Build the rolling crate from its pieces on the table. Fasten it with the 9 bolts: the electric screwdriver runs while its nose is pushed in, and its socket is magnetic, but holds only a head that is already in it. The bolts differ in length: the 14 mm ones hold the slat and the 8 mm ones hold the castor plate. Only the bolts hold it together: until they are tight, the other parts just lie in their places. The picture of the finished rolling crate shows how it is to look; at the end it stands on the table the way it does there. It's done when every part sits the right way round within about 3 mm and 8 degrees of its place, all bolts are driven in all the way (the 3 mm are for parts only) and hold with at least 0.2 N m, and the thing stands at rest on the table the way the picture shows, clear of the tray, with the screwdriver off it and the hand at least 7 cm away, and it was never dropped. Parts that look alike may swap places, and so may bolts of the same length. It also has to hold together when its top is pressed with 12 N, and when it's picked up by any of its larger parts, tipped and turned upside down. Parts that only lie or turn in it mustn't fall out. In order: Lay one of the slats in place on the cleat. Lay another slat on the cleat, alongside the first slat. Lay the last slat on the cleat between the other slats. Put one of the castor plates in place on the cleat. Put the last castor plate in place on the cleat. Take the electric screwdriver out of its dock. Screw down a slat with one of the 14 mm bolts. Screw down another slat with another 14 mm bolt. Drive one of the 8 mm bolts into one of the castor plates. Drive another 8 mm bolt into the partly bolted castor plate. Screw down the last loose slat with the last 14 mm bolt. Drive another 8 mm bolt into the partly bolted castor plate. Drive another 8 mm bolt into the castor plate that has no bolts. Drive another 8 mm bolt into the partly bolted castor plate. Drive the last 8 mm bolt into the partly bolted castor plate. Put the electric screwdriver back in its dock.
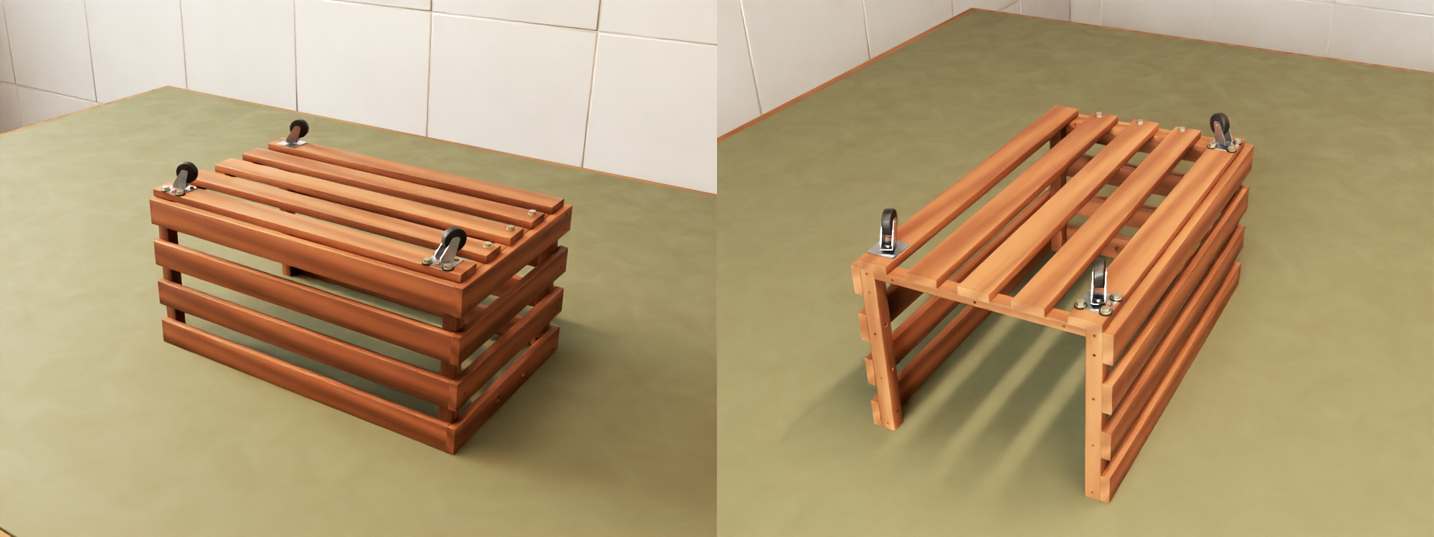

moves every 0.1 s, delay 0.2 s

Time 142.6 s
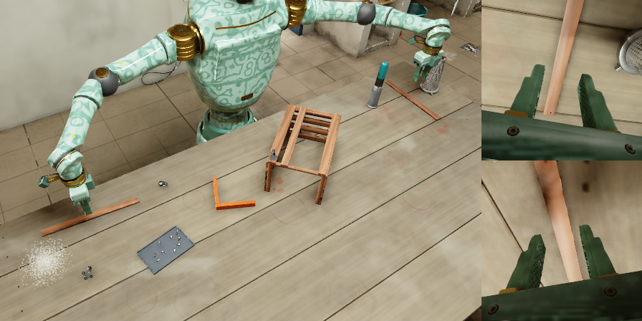C546 R378749436500600500456500590039e391676504 L687733594500600500589500546038e626679634

hold
R500501501
hold
hold
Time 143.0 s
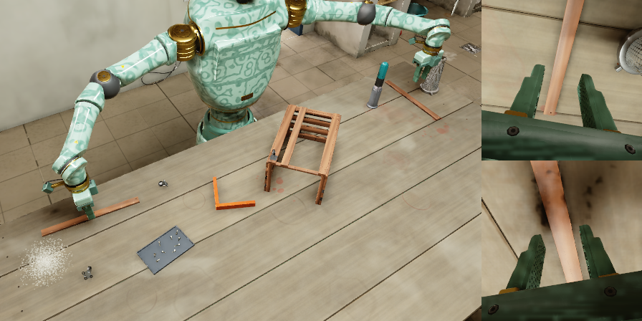C546 R378754436499600499456500590039e392678504 L687733594500600500589500546038e626679634

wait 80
R500501500
R499506499
R499510499
R499512500
R499510500
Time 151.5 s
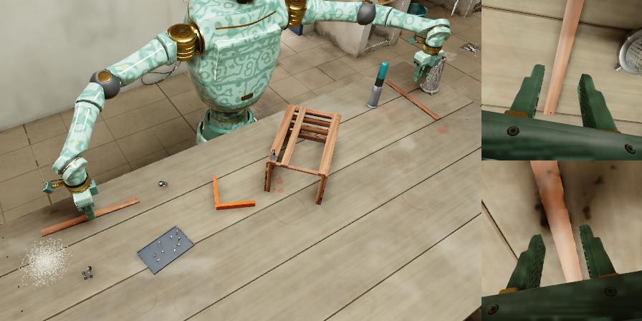C546 R378755436499600499456500590039e392679503 L687733594500600500589500546038e626679634

R500505501
R500501500
R500500500
R500500500500500500461
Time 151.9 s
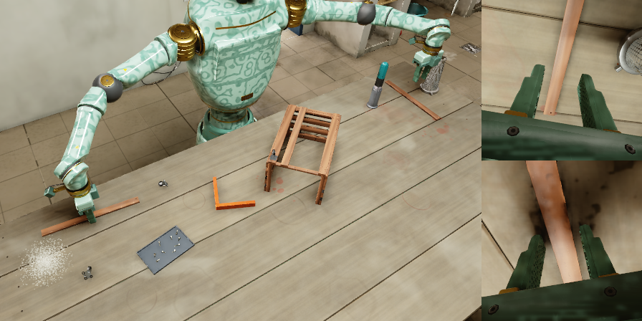C546 R378759436499600499456500590039e394680502 L687733594500600500589500546038e626679634

hold
hold
hold
hold
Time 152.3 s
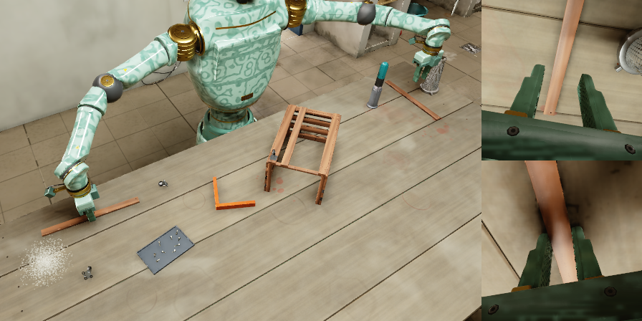C546 R378759436499600499456500590023e394681502 L687733594500600500589500546038e626679634

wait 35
R500495501
R500488501
R502476501
R505463501500499499500
R516458501500498499500
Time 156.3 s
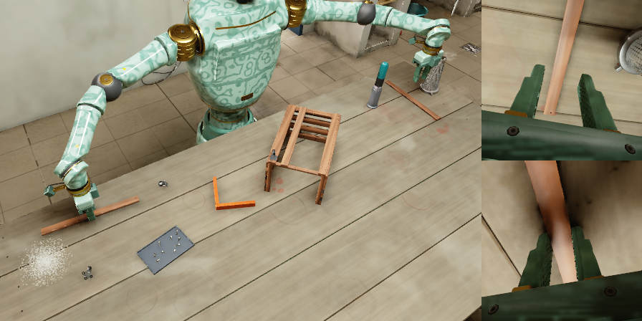C546 R378757436499600499456500590023e393680503 L687733594500600500589500546038e626679634

R528460501501497500500
R540468501501495500500
R548477503501494500500
R551482504500494500500
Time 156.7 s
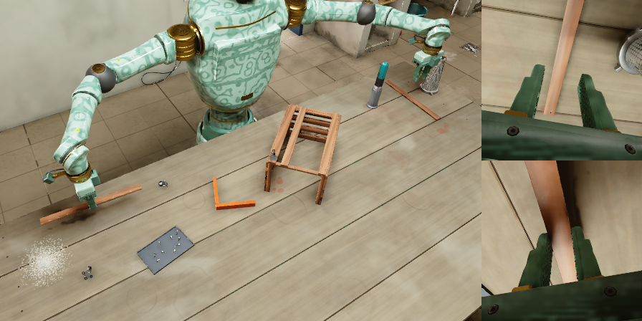C546 R385741436499600499453501589023e388674507 L687732594500600500589500546038e626679634

R551483505500494499500
R550482505501494499500
R550481504501494499500
R550481504501494500500
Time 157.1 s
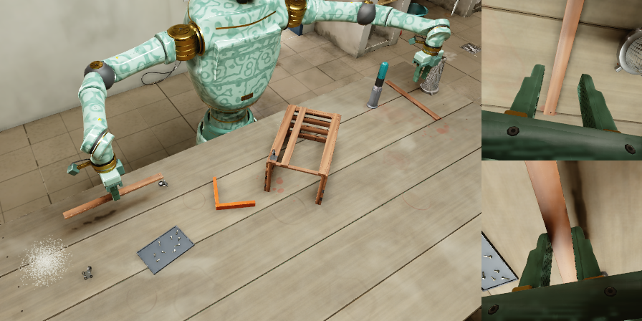C546 R405732437499600499446501584023e388673507 L687733594500600500589500546038e626679634

R551481505500494500500
R550482504500494500500e516493485
R550483504500494499500
R550483503500494499500
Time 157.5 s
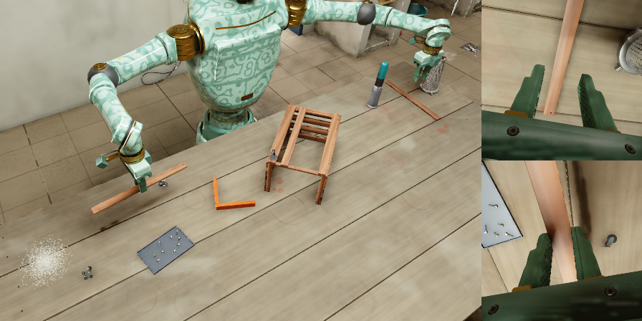C546 R426724439499600499439500579023e393672502 L687733594500600500589500546038e626679634

R550484502501494500500
R550482501501494500500
R550482501500494500500
R550482503499494499500
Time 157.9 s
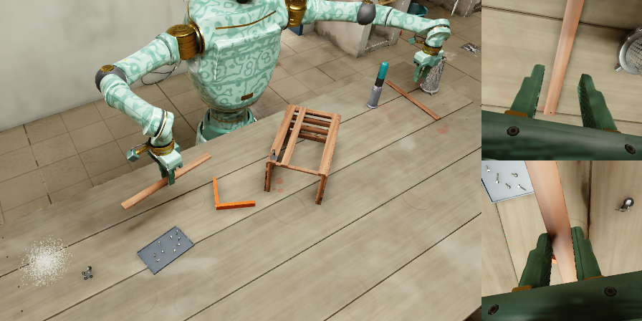C546 R448717440499600500432500574023e402669495 L687733594500600500589500546038e626679634

R550482505500494499500
R551484508500494500500
R551486511500494500500
R552488513500494499500
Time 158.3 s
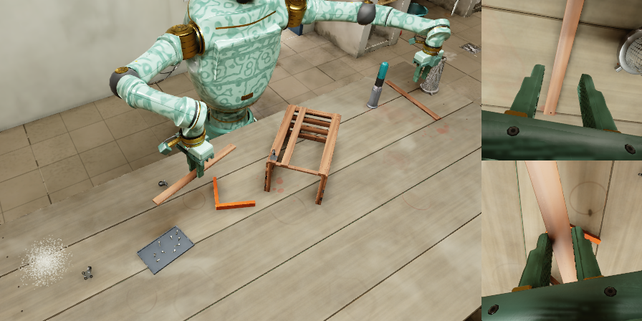C546 R469710441500600499426500567023e415666487 L687733594500600500589500546038e626679634

R552490514500494499500
R551493517500493500500
R549495521500493500500
R548498524500494499500
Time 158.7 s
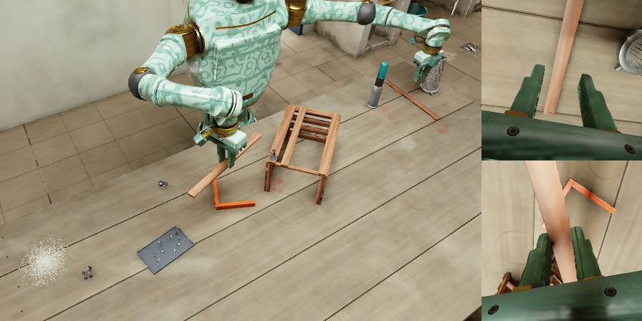C546 R491705446500600500420500561023e431663483 L687733594500600500589500546038e626679634

R548500524500494499500
R548503526500494500500
R546505529500494500500
R544507530500494499500
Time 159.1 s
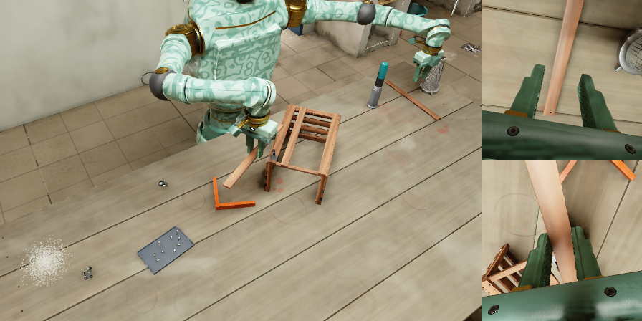C546 R512704455500600500415500553023e447662481 L687733594500600500589500546038e626679634

R542507529500494499500
R543508529500494499500
R544508530500494499500
R544507531500494500500
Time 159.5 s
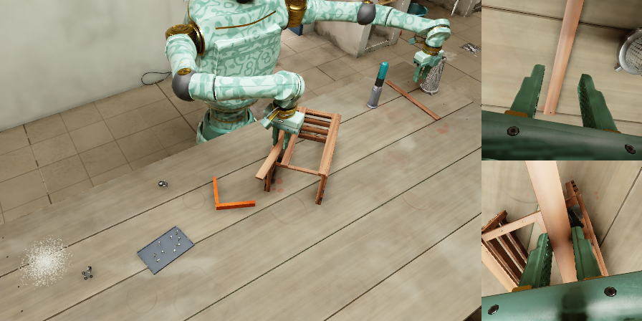C546 R532707467500600500411500545023e462663483 L687733594500600500589500546038e626679634

R543506531499494500500
R541506530499494499500
R540507529500494499500
R531513522500496499500
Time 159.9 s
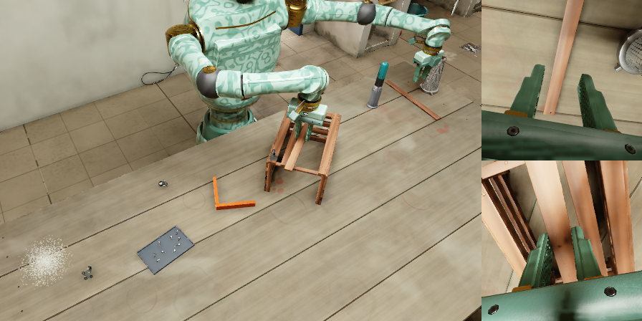C546 R550710479499600500407500537023e480664488 L687733594500600500589500546038e626679634

R520521514500498499500
R508521506500499499500
R501516501
R499508500
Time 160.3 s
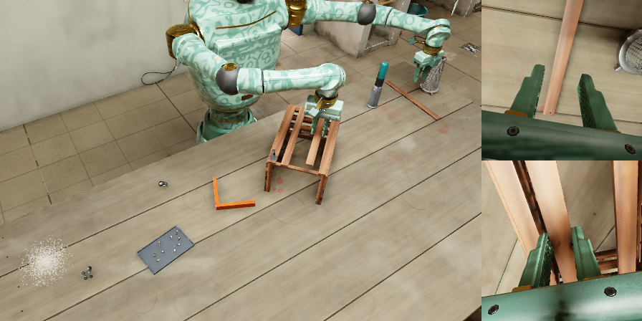C546 R564716489500600500405500531023e492668495 L687733594500600500589500546038e626679634

hold
hold
hold
hold
hold
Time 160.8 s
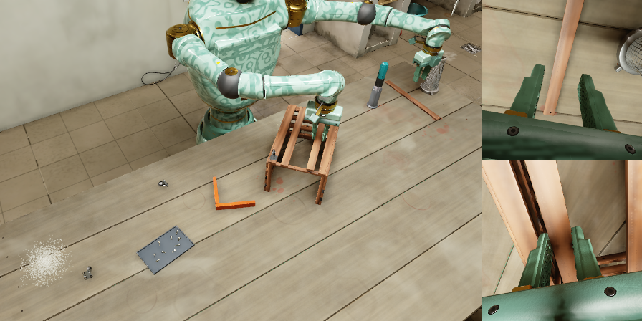C546 R564721489500600499405501531023e492671495 L687733594500600500589500546038e626679634

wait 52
R499501501499500501500
R498502501
R499502501
R499502500
R500502501
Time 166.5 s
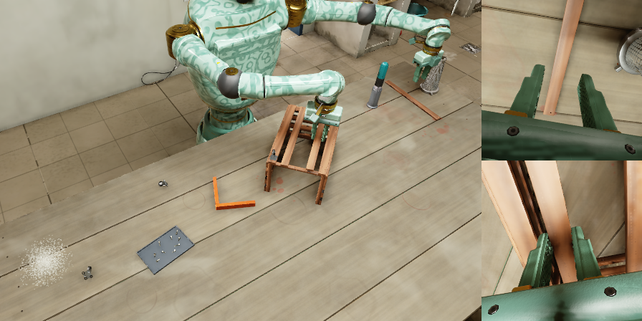C546 R564721489499600499405500531023e492671495 L687733594500600500589500546038e626679634

R500502501
hold
R499501500
R499502500
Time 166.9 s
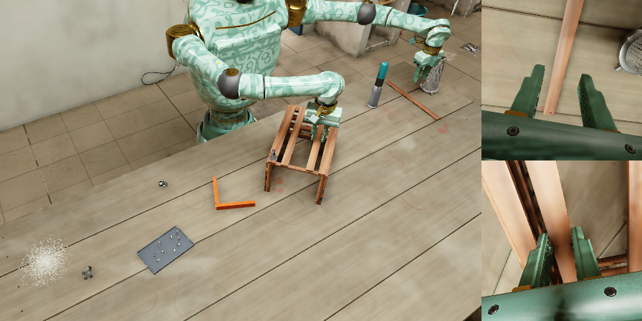C546 R564722489500600499405500531023e493671495 L687733594500600500589500546038e626679634

R500503500
R500502501
hold
hold
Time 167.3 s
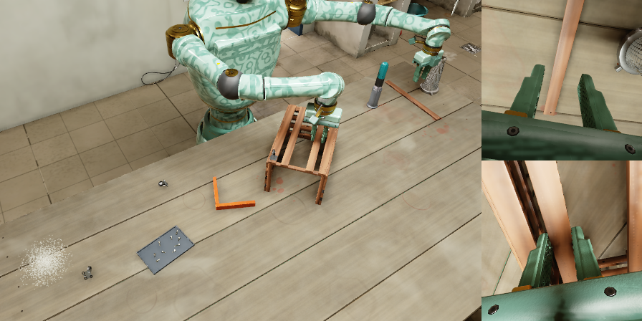C546 R564723489499600499405500531023e492672495 L687733594500600500589500546038e626679634

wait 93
R500501501500500500515 L500501501
R500501501500500500507 L500505501
L500512501
L501520502
R500497500 L501526503500499500500
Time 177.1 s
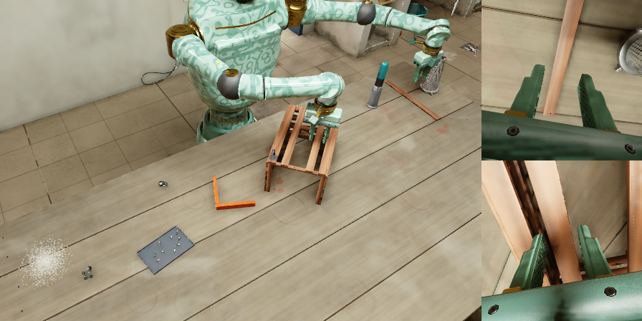C546 R564723489499600499405500531030e493672495 L687734594500600500589500546038e626680634

R499491500 L501529502
R494485498500499499500 L500528501
R484479494500498499500 L500525501
R472477488500497499500 L499520500
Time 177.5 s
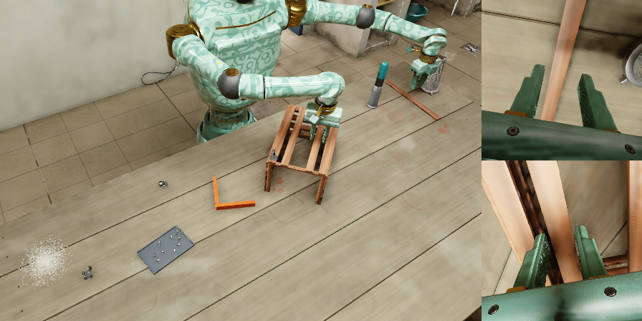C546 R564722489499600499405500531030e493671495 L687744595499600500588501547038e626684633

R461482483500496498500 L500513500
R454488480500495497500 L500508500
R451491480500495497500
R452491480500495498500
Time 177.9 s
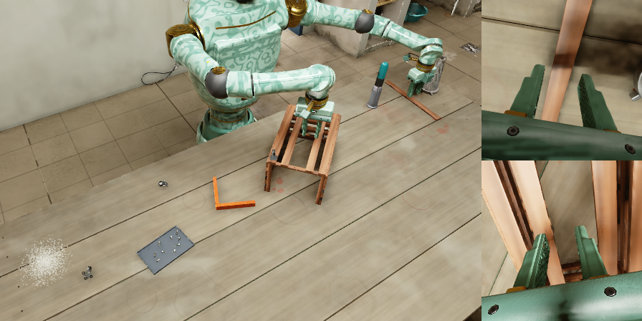C546 R554714485502600498404502527030e481666489 L688753595499600500588501547038e626687631

R452491480500495498500
R452492479500494498500
R451493479500494498500
R450493479499495498500
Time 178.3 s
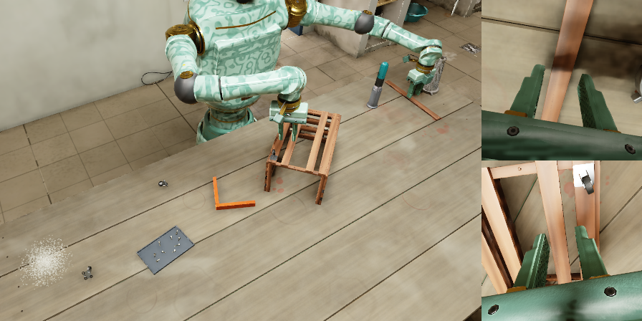C546 R534710476506600498402507520030e459666482 L688754595500600500588500547038e626688631

R450494480499495497500
R451497480500495497504
R451501478500495498500
R452505478499495498500
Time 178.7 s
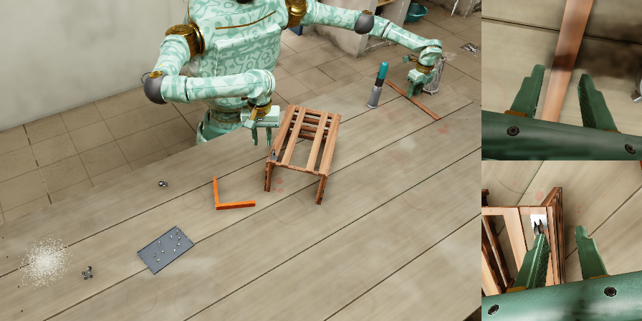C546 R513707468511599497401511512030e437665482 L688754595500600500588500547038e626688631

R453508479499494498500
R454511481499494497505
R454513481499495497505
R454515482499495498500
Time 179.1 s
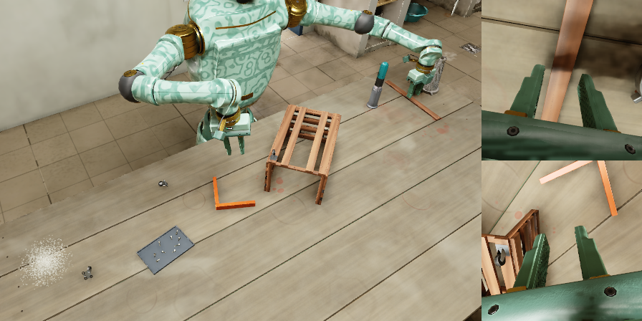C546 R493709458515599498401515503030e419667486 L688754595500600500588500547038e626688631

R454518482499495498500
R456521481498495497500
R456523482498495497500
R456523483499495498500
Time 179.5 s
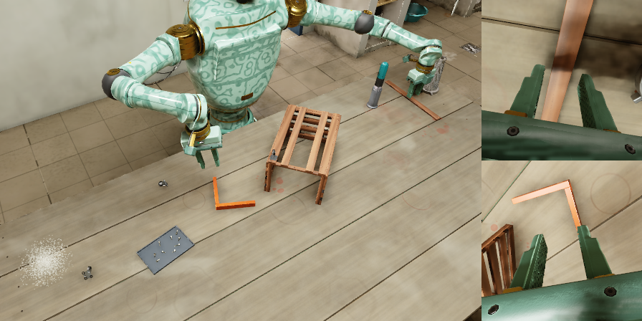C546 R473716450519598498402519495035e405671493 L688754595500600500588500547038e626688631

R457524482499495498500
R459524481498495497500
R461523481498496497500
R464521483498496498504
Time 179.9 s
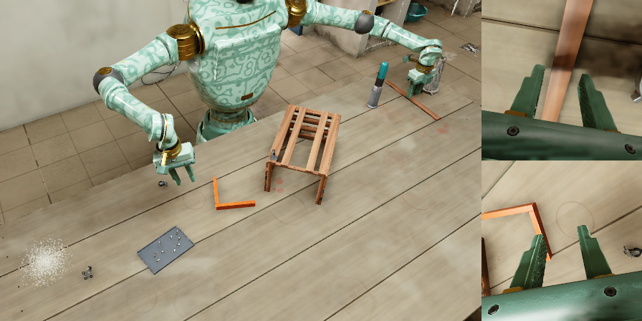C546 R455726443523597498403523487035e396674499 L688754595500600500588500547038e626688631

R470519485498496498500
R477515489
R484509493499499499497
R491504496
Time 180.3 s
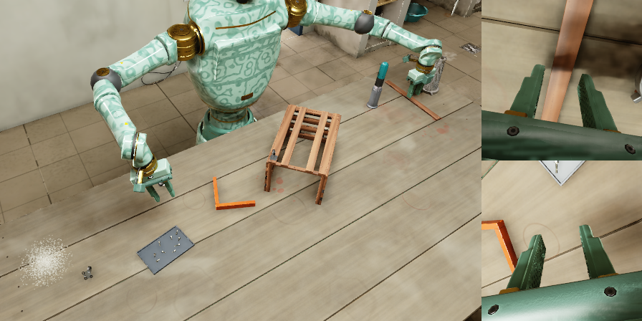C546 R440735435527596497406526480039e394675501 L688754595500600500588500547038e626688631

R496502498
hold
hold
R500499501
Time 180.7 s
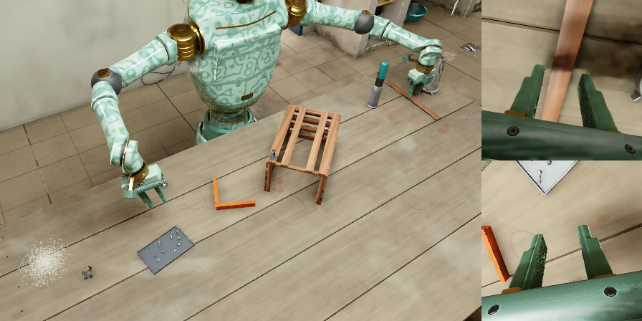C546 R435738433528596497406527479036e394676501 L688754595500600500588500547038e626688631

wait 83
L500501500
L500507501
L500512501
L500513501
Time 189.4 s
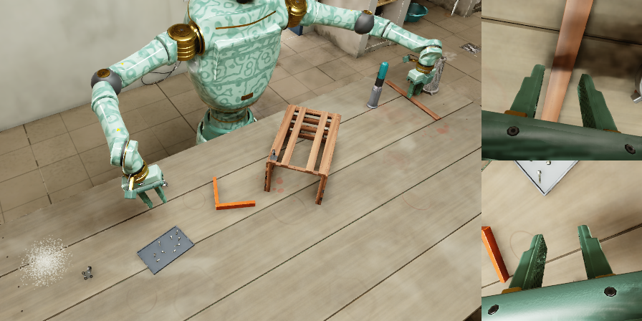C546 R435738433528596497406527479036e394676501 L688754595500600500588500547038e626688631

L499510501
L499505501
hold
L500500500
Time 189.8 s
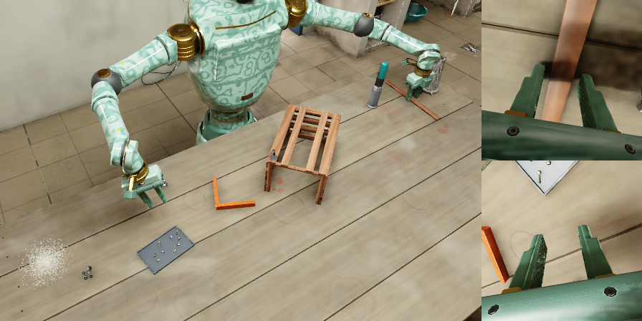C546 R435738433528596497406527479036e394676501 L688759595500600500588500547038e625690630

L500500500500500500462
hold
hold
hold
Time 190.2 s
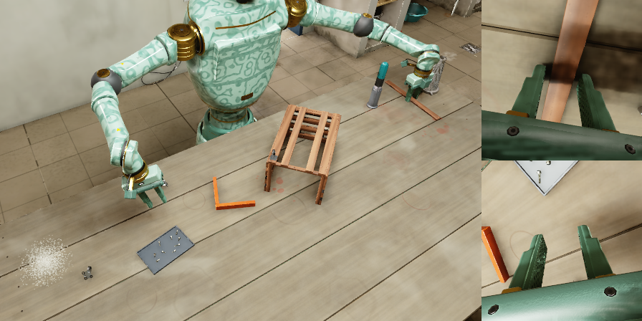C546 R435738433528596497406527479036e394676501 L687760595500600500588500547023e625690630

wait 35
L500497500
L500491500
L497481495500506500500
L492471487500516500500
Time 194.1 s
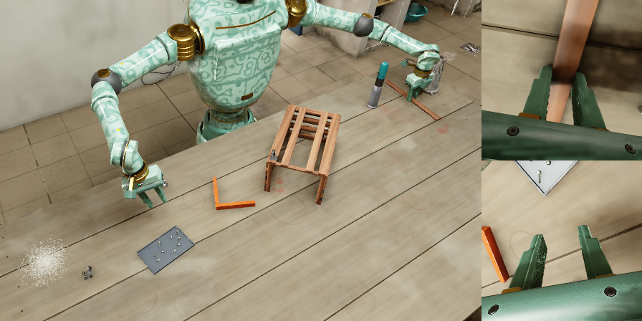C546 R435738433528596497406527479036e394676501 L688759595500600500588500547023e625690630

L486470476500528500500
L481477467500539500500
L478483462500545501500
L476483460500547501500
